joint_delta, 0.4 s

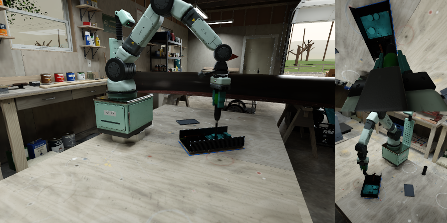R joints -2 34 9 101 -7 45 -24, 484 46 234, 0 0 -100, 63 -77 0, 36. Camera 613 -800 418, -40 88 -26, 91 42 1

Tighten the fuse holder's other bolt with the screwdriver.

R497526494511494463504464
